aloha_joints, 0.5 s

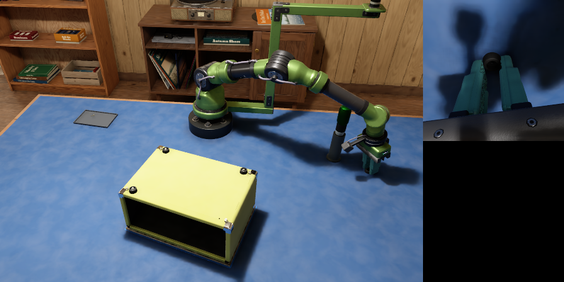R joints -51 61 32 62 -39 64 -60, 198 554 18, -11 18 -98, -86 -51 0, 20. Camera 1140 166 814, -78 -11 -61, -13 99 -1
[-0.887, 1.069, 0.559, 1.087, -0.682, 1.122, -1.050, 0.21]

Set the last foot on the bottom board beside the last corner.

[-0.770, 0.949, 0.564, 1.230, -0.642, 1.093, -1.018, 0.18]
